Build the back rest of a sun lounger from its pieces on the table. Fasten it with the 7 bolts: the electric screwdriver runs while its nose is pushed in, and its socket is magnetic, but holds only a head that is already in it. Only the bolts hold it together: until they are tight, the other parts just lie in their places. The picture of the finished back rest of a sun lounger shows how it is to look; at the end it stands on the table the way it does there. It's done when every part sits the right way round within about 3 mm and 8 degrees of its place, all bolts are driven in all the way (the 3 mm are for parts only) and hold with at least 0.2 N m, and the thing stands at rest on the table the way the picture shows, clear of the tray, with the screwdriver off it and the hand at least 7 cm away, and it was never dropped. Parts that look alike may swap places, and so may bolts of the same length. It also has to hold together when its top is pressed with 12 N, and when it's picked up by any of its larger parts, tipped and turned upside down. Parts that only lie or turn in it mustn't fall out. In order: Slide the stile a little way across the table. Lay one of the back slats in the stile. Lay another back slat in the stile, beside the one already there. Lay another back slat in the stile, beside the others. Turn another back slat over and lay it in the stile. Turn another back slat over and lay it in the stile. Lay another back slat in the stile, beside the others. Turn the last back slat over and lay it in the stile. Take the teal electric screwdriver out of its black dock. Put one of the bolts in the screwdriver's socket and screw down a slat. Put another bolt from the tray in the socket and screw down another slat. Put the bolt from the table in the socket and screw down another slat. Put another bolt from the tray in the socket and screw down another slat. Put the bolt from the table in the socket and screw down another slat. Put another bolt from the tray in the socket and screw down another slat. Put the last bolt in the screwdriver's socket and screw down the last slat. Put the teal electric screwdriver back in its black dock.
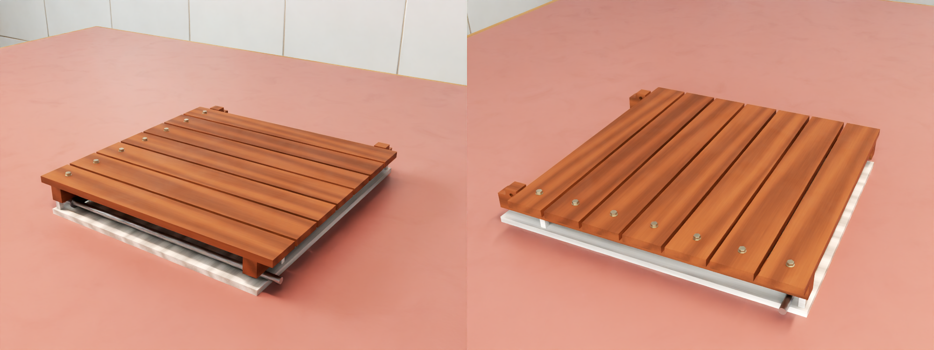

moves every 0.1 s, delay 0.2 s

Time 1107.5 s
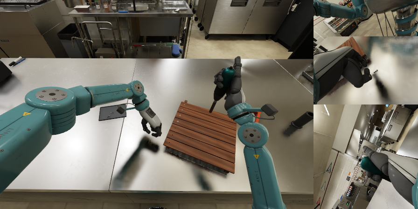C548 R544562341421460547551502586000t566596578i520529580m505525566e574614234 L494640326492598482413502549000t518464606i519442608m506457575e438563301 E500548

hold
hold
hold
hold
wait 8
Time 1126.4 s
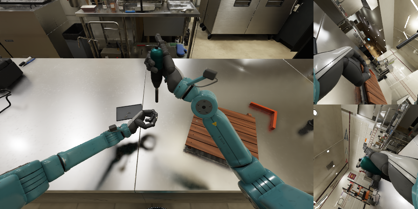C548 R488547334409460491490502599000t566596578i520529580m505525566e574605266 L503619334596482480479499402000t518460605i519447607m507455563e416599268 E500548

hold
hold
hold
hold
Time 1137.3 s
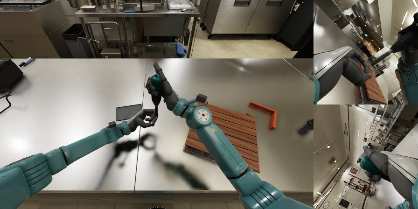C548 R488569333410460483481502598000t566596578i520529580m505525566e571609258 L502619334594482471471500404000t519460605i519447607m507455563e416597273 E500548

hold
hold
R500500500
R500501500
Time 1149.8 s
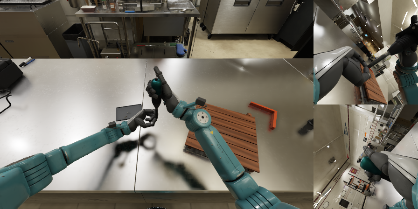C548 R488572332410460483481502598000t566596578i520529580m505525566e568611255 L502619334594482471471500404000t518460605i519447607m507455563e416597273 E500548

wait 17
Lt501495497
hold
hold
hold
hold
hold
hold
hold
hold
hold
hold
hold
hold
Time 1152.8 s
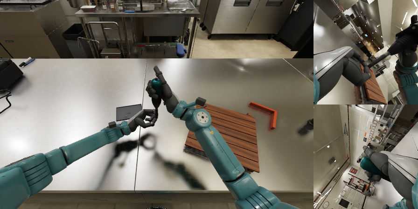C548 R488572332410460483481502598000t566596578i520529580m505525566e568611255 L502619334594482471471500404000t518460605i519447607m507455563e416597273 E500548

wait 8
Li501505496
L500500500t500498499i500503498
Lt500501500i500500501
Li500499500
Lt500502500i500498500
Lt500503500i499497500
Lt500504500i499496500
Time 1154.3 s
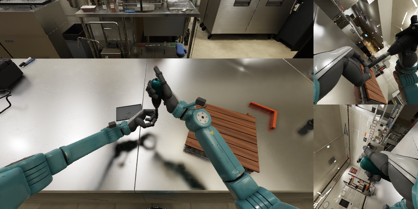C548 R488572332410460483481502598000t566596578i520529580m505525566e568611255 L502619334594482471471500404000t518461605i519447607m507455563e416597273 E500548

Lt500507501i499492500m500501505
Lm500502507
Lm500502508
Lm500500506
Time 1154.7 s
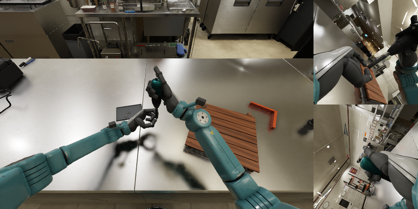C548 R488572332410460483481502598000t566596578i520529580m505525566e568611255 L502619334594482471471500404004t518467606i518440607m507456565e416597273 E500548

Lm500499504
Li500499501m500500502
R500499500 Lm500500502
R500498500
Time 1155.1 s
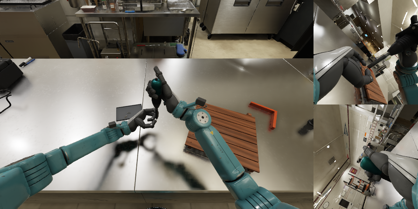C548 R488572332410460483481502598000t566596578i520529580m505525566e568611255 L502619334594482471471500404007t518469606i518437607m507457573e416597273 E500548

R500495500 L497501501
R500492500 L494501502
R501490500 L490502503
R503488500500501499500 L486503504
R508485501500504500500 L489503505501501502500
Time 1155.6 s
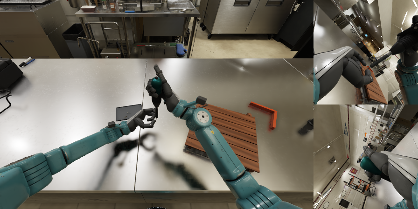C548 R488570333410460483481502598000t566596578i520529580m505525566e569610256 L501619335594482471471500404007t518469606i518436608m507457574e416596273 E500548

R515484502500507500500 L496503506503501506500
R525485503501510499500e522497496 L508503507504501509500
R534486504501514499500 L519502507504501512500
R538491504500516500500 L528501507505501515500
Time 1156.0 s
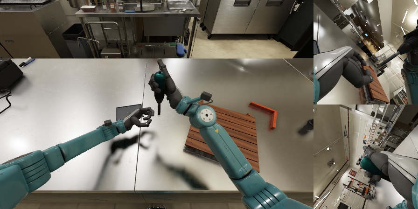C548 R490566333409460487485502599000t566596578i520529580m505525566e574609257 L497621336594484471470500405007t518469606i518436608m507457574e415595274 E500548

R537498504501516501500 L533502506505501516500
R536507505501516500500 L535502506506502516500
R536514506500515500500 L535502507506502517500
R536521506500515500500 L533502507505501516500
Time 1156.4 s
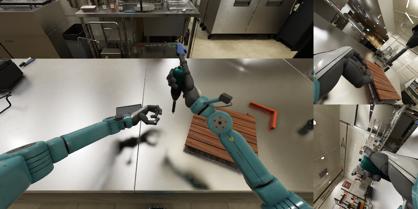C548 R507561336409460508508501600000t566596578i520529580m505525566e583609251 L508623340595507469468500405007t518469606i518436608m507457574e417591280 E500548

R536528506500516500500 L531501506504501514500
R534533505500515500500e531490489 L524501504504501511500
R530534505500513500500 L514500503503500507500
R524532504500511499500 L507500502501500504500
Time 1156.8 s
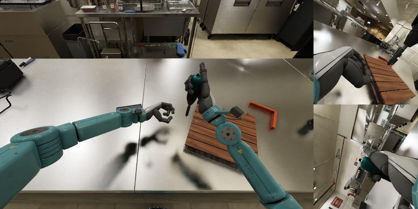C548 R522570339413460528530501595000t566596578i520529580m505525566e589609242 L522625342590530467466500406007t518469606i518436608m507457574e424584288 E500548

R519530504500509499500
R514524503500507500500
R510515502500505500500
R505507501
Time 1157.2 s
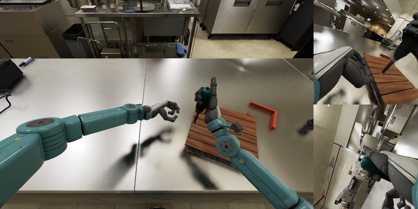C548 R532582341418459541544500590000t566596578i520529580m505525566e598605240 L526625343587537468465500406007t518469606i518436608m507457574e427580291 E500548

hold
hold
hold
hold
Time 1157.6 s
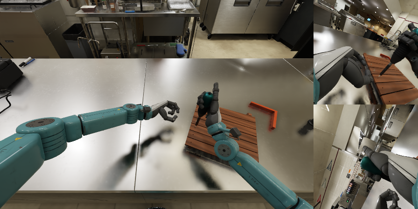C548 R536587342421459545550500587000t566596578i520529580m505525566e598605239 L526625343587537468465500406007t518469606i518436608m507457574e427580291 E500548

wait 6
Lt500502502i499498503m500500501
Lt500509510i499489511m499498513
Lt501524517i500474517m498487534
Lt499535514i503467512m498458546
Lt500530507i505473503m499447534
Lt498519500m500453515
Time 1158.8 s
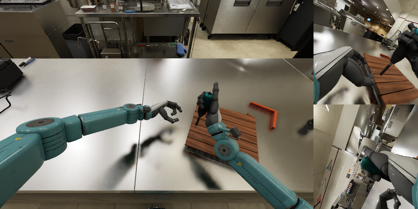C548 R536587342421459545550500587000t566596578i520529580m505525566e598605239 L526625343587537468465500406038t519486621i517415624m505451601e427581291 E500548

Lt497509498i502494499m500475502
Lm500489500
Li500499500
hold
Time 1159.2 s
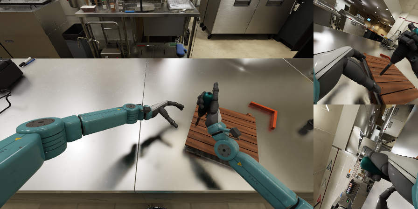C548 R536587342421459545550500587000t566596578i520529580m505525566e598605239 L526625343587537468465500406096t516511623i521394624m504397626e427581291 E500548

hold
hold
hold
hold
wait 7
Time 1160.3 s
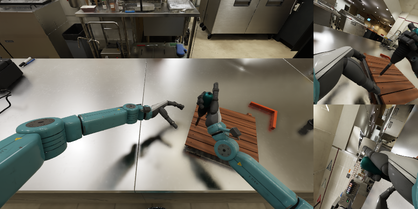C548 R536587342421459545550500587000t566596578i520529580m505525566e598605239 L526625343587537468465500406096t515513623i521394624m504394626e427581291 E500548

hold
hold
hold
hold
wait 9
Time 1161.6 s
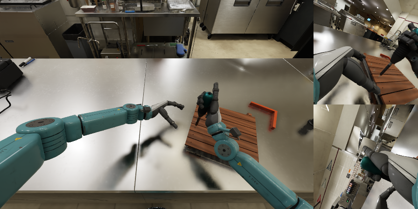C548 R536587342421459545550500587000t566596578i520529580m505525566e598605239 L526625343587537468465500406096t515513623i521394624m504394626e427581291 E500548

hold
hold
hold
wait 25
R500500500
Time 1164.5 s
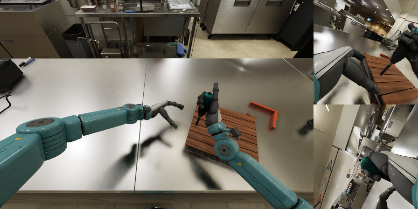C548 R536587342421459545550500587000t566596578i520529580m505525566e598605239 L526625343587537468465500406096t515513623i521394624m504394626e427581291 E500548

R500501500
hold
R499501500
R499501499
R500501499
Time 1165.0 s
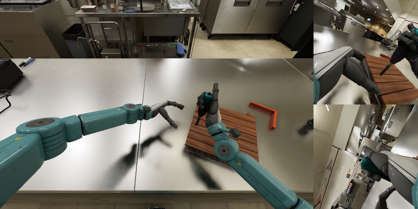C548 R536588342421459545550500587000t566596578i520529580m505525566e598605239 L526625343587537468465500406096t515513623i521394624m504394626e427581291 E500548

hold
R500501500
hold
R500501500
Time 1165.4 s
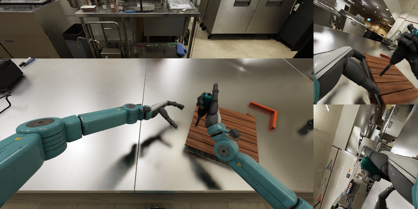C548 R536588341421459545550500587000t566596578i520529580m505525566e599605239 L526625343587537468465500406096t515513623i521394624m504394626e427581291 E500548

hold
R500501500
hold
hold
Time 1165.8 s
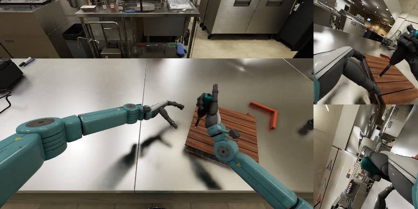C548 R536589341421459545550500587000t566596578i520529580m505525566e599605239 L526625343587537468465500406096t515513623i521394624m504394626e427581291 E500548

R499500500
R499501500
hold
R500500500
R500501500
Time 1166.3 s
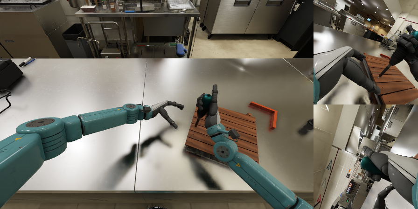C548 R536589341421459545550500587000t566596578i520529580m505525566e599605239 L526625343587537468465500406096t515513623i521394624m504394626e427581291 E500548

hold
hold
hold
hold
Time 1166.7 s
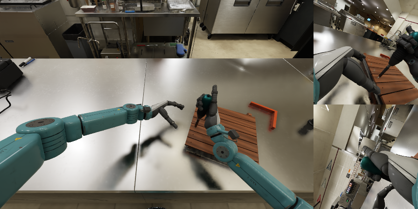C548 R536590341421459545550500587000t566596578i520529580m505525566e599605240 L526625343587537468465500406096t515513623i521394624m504394626e427581291 E500548

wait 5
Lt500491502i500503501m500503500
R500500500 L502498499500500498500t500486501i500509501m500508499
L504495498499500495500t500484501i500511501m500511500
R500501500 L506491496496500490500t500488500i500512500m500512500
R500501500 L508487495495499486500t500489500i500511500m500512500
R500502500 L510485495495499485500t500495500i500511500m500512500
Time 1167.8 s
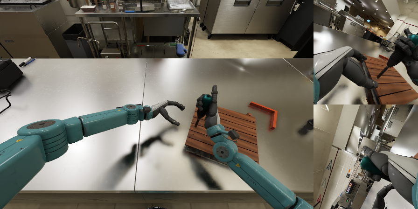C548 R536590341421459545550500587000t566596578i520529580m505525566e599605240 L527624343588534468465501406082t515499624i521403626m504402625e428582291 E500548

L511484495494500484500t500496500i500505500m500505500
R500501500 L512485496494500484500t500501500i500499500
L513486495494500485500t501490500i500505500m500502500
L515489494496499489500t501481498i500512499m500506499
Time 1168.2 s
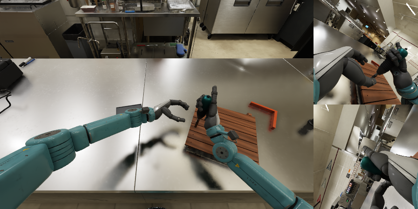C548 R536591341421459545550500587000t566596578i520529580m505525566e599605240 L531617341593512466466500406060t515490624i521416626m504416625e431588287 E500548

L518492493498499493500t502471494i499519497m500510498
L520495493499500496500t499507500i500497500m499500500
L519497493t499517502m500496501
L516499494
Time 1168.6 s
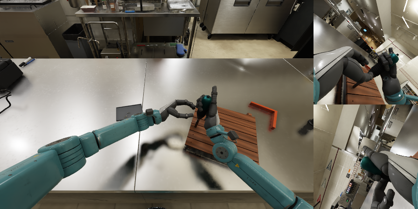C548 R536591341421459545550500587000t566596578i520529580m505525566e599605240 L538611338594493467467500406027t516468621i521430624m504423624e437592284 E500548

L512499495t500496500i500505500m500504500
L508500497t500493500i500505500
L506500497t500493500i500505500m500505500
Lt500496500i500505500m500505500
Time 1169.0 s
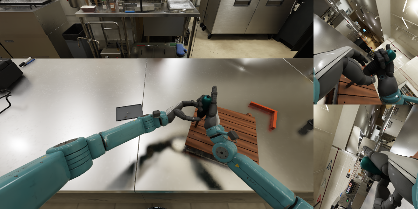C548 R536591341421459545550500587000t566596578i520529580m505525566e599605240 L544610336594493466466500406047t515483624i521422625m504420625e442593283 E500548

Lt500497500i500505500m500505500
Lt500497500i500505500m500505500
L500500500t500496500i500505500m500505500
R500500500 Lt500496500i500499500m500505500
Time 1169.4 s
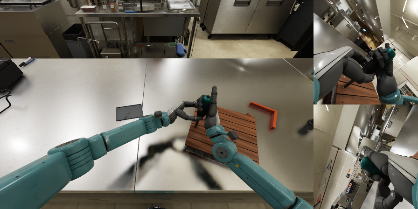C548 R536591341421459545550500587000t566596578i520529580m505525566e599605240 L546610335594493466466500406035t515478624i521428625m504427625e443593283 E500548

Lt500501500i500499500m500505500
Lt500499500i500502500m500500499
Lt501484496i500512497m500504498
Lt503470490i499521494m500509497
Lt504462484i499526491m500513495
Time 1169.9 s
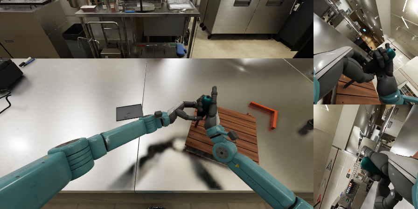C548 R536591341421459545550500587000t567596578i520529580m505525566e599605240 L546610335594493466466500406032t515477625i521428626m504431625e443593283 E500548

Lt504464485
Lt504464485i499526491m501513496
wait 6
R501500500
R501501500
R500503500 L499501500
R500503500
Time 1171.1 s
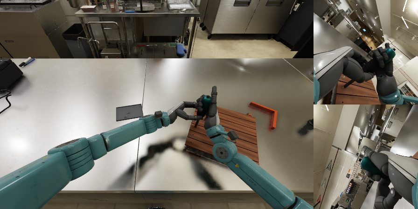C548 R536591341421459545550500587000t567596578i520529580m505525566e599605240 L546610335594493466466500406027t515473624i521430625m504432625e443593283 E500548

hold
R501503500499500500500
L500501500
hold
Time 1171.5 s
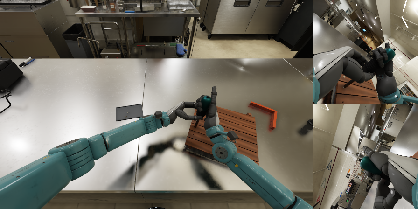C548 R536592342421459545550500587000t567596578i520529580m505525566e599605240 L546611335594493466466500406027t515473624i521430625m504432625e444593283 E500548

hold
R500503500
L499501500
hold
R501503499 Lm501513495
L500501500
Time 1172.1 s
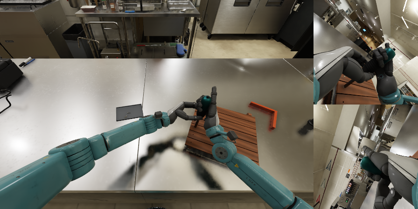C548 R536592342421459546550501587000t567596578i520529580m505525566e598605240 L546611335594493466466500406027t515473624i521430625m504432625e444593283 E500548

hold
R500503500
hold
R501503500 L499501500
L499501500
hold
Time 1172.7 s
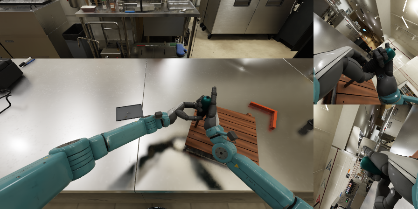C548 R536592342421459546550500587000t567596578i520529580m505525566e599605240 L546611335594493466466500406027t515473624i521430625m504432625e444593283 E500548

R500503500
hold
L499501500m500513495
R501503500
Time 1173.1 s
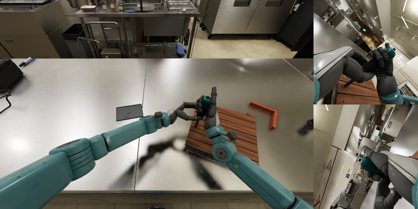C548 R536592342421459546550500587000t567596578i520529580m505525566e599605240 L546611335594493466466501406027t515473624i521430625m504432625e444593283 E500548

hold
hold
L499502500
hold
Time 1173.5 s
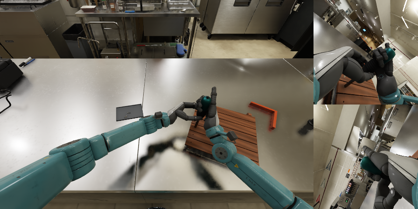C548 R536592342421459546550500587000t567596578i520529580m505525566e599605240 L546611335594493466466501406027t515473624i521430625m504432625e444593283 E500548

R501503500 L499501500
hold
hold
hold
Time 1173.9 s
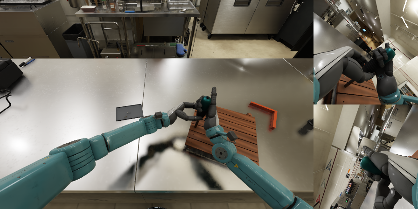C548 R536593342421459546550500587000t567596578i520529580m505525566e599605240 L546612335594493466466501406027t515473624i521430625m504432625e444593283 E500548

R501503500
L499501500
hold
hold
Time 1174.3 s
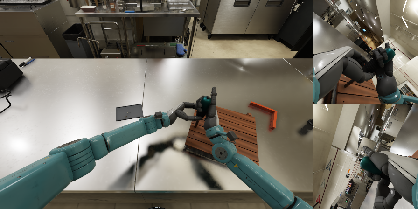C548 R536593342421459546550500587000t567596578i520529580m505525566e599605240 L546612335594493466466501406027t515473624i521430625m504432625e444593283 E500548

R501503499
L499501500
hold
R500503500
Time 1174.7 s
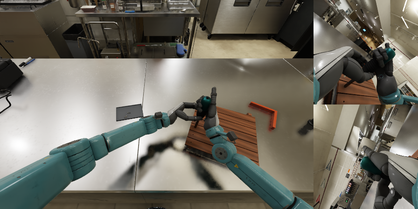C548 R536593342421459546550501587000t567596578i520529580m505525566e599605240 L546612335594493466466501406027t515473624i521430625m504432625e444593283 E500548

hold
R501503500
R501503500
hold
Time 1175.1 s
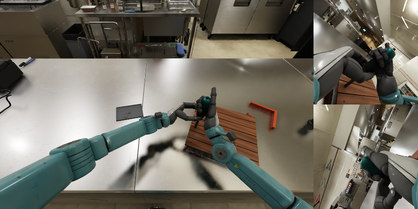C548 R536593341421459546550500587000t567596578i520529580m505525566e599605240 L546612335594493466466501406027t515473624i521430625m504432625e445593283 E500548

L499501500
R501504500
hold
R501503500
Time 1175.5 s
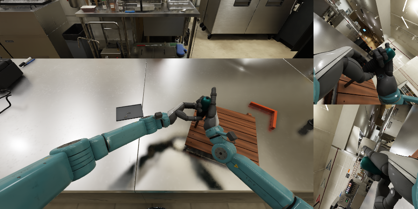C548 R536593342421459546550500587000t567596578i520529580m505525566e599605240 L546612335594493466466501406027t515473624i521430625m504432625e445593283 E500548

hold
L499501500
hold
hold
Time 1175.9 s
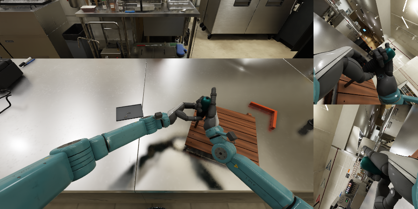C548 R536593342421460546550500587000t567596578i520529580m505525566e599605240 L546612335594493466466501406027t515473624i521430625m504432625e445593283 E500548

hold
hold
R501503499
hold
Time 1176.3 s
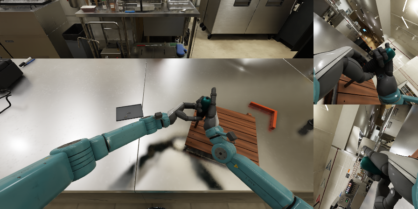C548 R536593342421459546550500587000t567596578i520529580m505525566e599605240 L546612335594493466466501406027t515473624i521430625m504432625e445593283 E500548

hold
hold
R501503500
Lt503465485
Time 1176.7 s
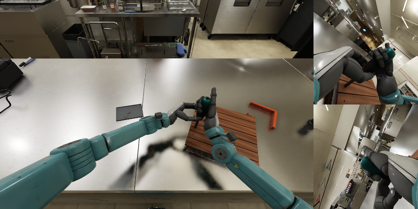C548 R536593341421459546550500587000t567596578i520529580m505525566e599605240 L546612335594493466466501406027t515473624i521430625m504432625e445593282 E500548

hold
Re497502497 Le497489510
hold
L499501501
